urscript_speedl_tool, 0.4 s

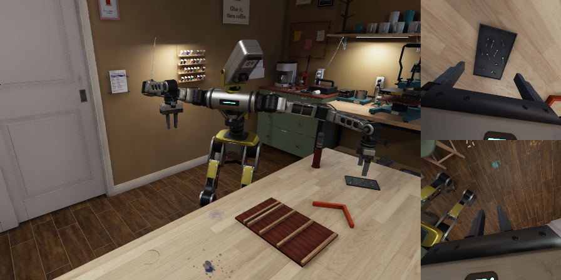R -198 425 1300, 0 100 0, -87 0 -49, 27. L 761 596 1162, 0 100 0, -35 0 -94, 110. Base. Camera 679, 0 36 93, 100 0 0

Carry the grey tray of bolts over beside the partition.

speedl(in_tool([0.000, 0.000, 0.000, 0.00, 0.00, 0.00]), a=5) # right
rq_move(192) # right
speedl(in_tool([0.004, -0.001, 0.010, 0.00, 0.00, 0.00]), a=5) # left
rq_move(0) # left
set_base([0.000, 0.000, 0.000])
